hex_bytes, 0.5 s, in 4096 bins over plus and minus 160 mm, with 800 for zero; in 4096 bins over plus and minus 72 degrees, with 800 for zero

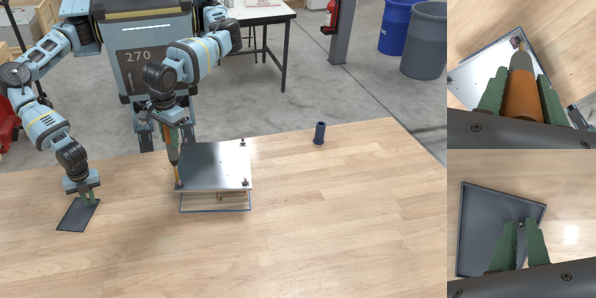R -509 901 866, 0 100 0, 93 0 37, 12. L -184 629 845, 0 100 -1, -74 1 68, 34. Base. Camera 927, -2 62 78, 100 4 0

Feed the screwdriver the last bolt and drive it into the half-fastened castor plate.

82B80187A800800800E307BD808823800800800FDE800800800
